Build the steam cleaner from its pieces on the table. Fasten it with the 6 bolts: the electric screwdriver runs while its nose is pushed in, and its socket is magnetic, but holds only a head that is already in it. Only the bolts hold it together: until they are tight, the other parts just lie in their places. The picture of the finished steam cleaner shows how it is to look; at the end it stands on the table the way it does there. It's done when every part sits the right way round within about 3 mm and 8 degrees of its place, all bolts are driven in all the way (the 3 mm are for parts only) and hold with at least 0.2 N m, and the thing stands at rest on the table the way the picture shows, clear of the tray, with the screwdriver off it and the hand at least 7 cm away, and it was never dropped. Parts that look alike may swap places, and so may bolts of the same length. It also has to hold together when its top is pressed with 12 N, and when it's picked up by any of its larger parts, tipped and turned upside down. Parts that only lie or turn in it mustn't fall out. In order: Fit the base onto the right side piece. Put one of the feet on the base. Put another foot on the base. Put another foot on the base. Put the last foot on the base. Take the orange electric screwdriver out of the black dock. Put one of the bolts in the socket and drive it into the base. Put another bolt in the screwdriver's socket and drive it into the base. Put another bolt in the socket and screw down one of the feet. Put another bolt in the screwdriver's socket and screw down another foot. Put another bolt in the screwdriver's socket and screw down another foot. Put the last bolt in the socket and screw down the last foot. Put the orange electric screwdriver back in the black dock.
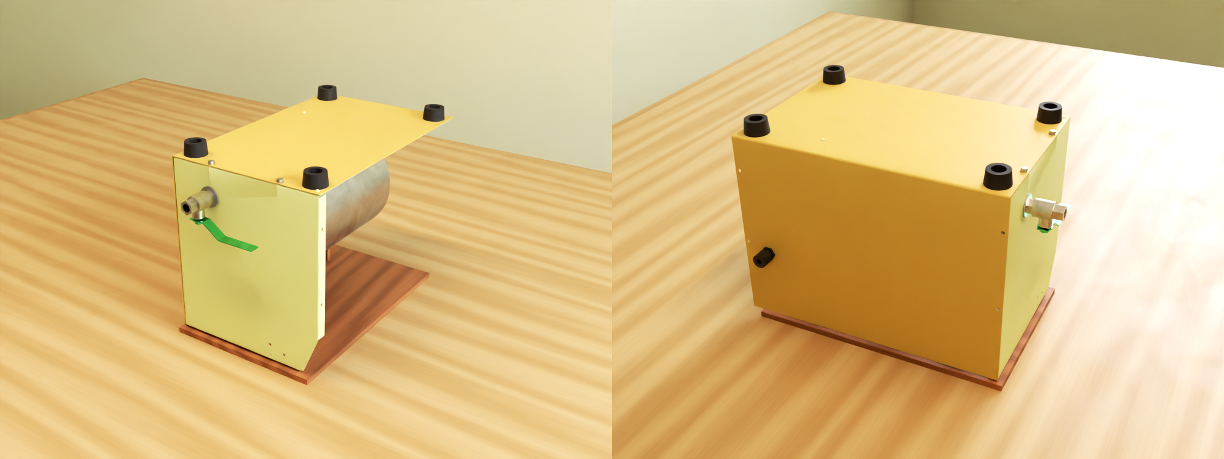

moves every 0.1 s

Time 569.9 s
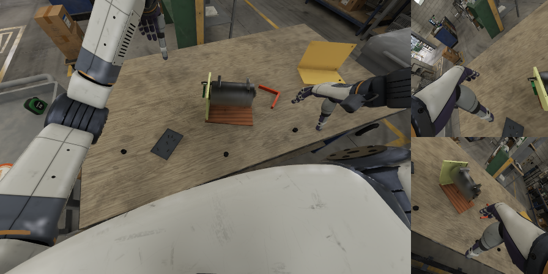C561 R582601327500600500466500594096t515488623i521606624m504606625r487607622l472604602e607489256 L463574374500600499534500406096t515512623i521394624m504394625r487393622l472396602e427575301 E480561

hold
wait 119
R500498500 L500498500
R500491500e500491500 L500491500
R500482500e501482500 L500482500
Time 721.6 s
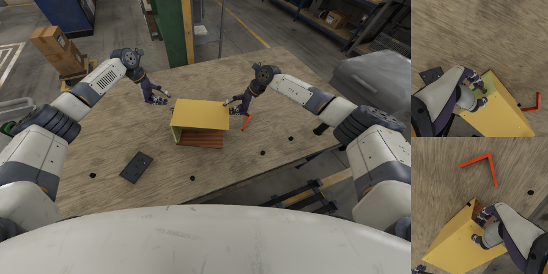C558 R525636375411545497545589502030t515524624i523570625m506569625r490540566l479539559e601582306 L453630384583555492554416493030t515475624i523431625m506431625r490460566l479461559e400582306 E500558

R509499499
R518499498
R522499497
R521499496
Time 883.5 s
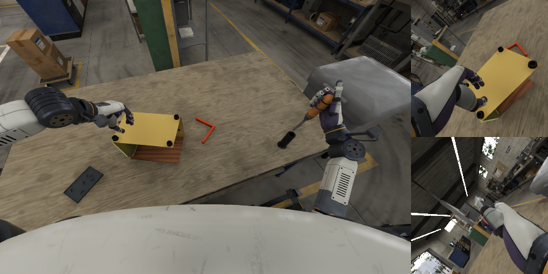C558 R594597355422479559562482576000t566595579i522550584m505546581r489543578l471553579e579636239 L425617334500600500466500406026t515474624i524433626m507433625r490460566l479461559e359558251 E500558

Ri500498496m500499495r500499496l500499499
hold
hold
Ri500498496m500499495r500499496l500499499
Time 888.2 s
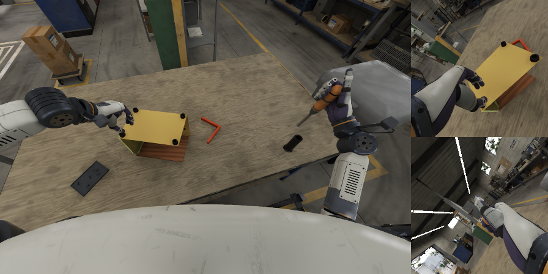C558 R593587355422479559562482576000t566595579i522547582m505542578r489539575l471549577e585634239 L424617334499600500466500406026t515474624i524433626m507433625r490460566l479461559e358558251 E500558

B498507567
Rr500500495 B498507568
R500499499i500499496 B498507564
B499506555
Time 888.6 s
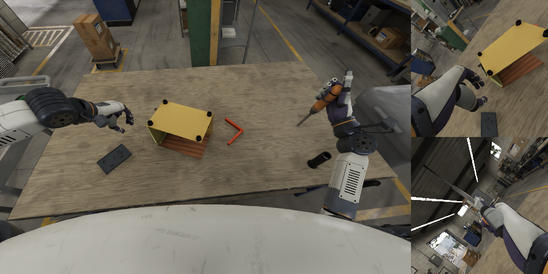C558 R593587355422479559562482576000t566595579i522547582m505542578r489539575l471549577e586634239 L425617334500600500466500406026t515474624i524433626m507433625r490460566l479461559e359558251 E500558

B500504540
B500502523
Rm500500494
hold
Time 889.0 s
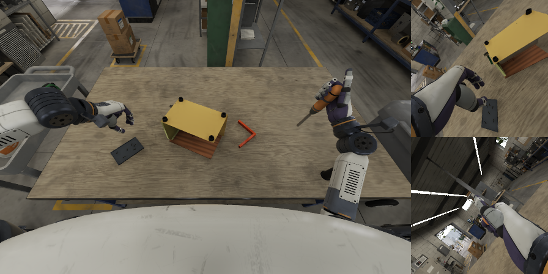C558 R594586355422479559562482576000t566595579i522547582m505542578r489539575l471549577e586634239 L425617334500600500466500406026t515474624i524433626m507433625r490460566l479461559e360558251 E500558

hold
Ri500499496
hold
hold
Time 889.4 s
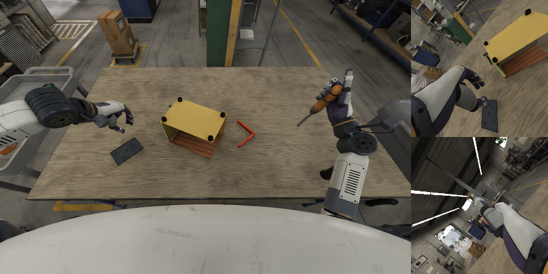C558 R594587355422479559562482576000t566595579i522546582m505542578r489539575l471549577e586634239 L425617334500600500466500406026t515474624i524433626m507433625r490460566l479461559e359558251 E500558

hold
hold
hold
hold
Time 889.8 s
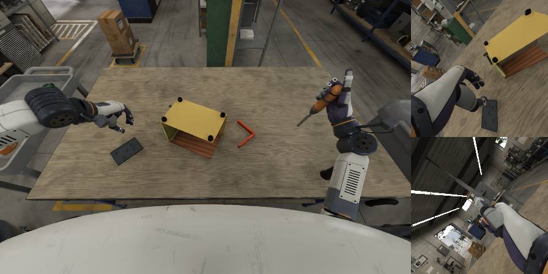C558 R593587355422479559562482576000t566595579i522546582m505542578r489539575l471549577e585634239 L425617334500600500466500406026t515474624i524433626m507433625r490460566l479461559e359558251 E500558

hold
hold
Lt500502501i499496501m499501499
Lt500511502i498486502m499512491
Lt500525502i497473501m498519475
